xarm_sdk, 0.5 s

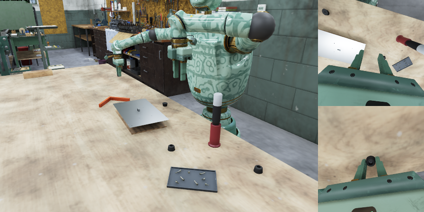R 387 -674 810, 0 -1 -100, 1 -100 1, 26. L 432 229 999, 0 1 -100, 0 100 1, 42. Base. Camera 959 1029 1251, -44 -82 -37, -88 48 -2
right.set_servo_cartesian([387.4, -673.8, 810.4, 179.2, 0.0, 0.3])
right.set_gripper_position(201)
left.set_servo_cartesian([431.7, 228.6, 999.4, 179.5, -0.2, -179.8])
left.set_gripper_position(325)
base.move(0.0, 0.0, 0.0)

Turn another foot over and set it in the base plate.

right.set_servo_cartesian([432.3, -555.6, 818.7, 179.7, -0.1, 0.3])
right.set_gripper_position(166)
left.set_servo_cartesian([402.6, 129.3, 939.9, 180.0, -0.1, -179.8])
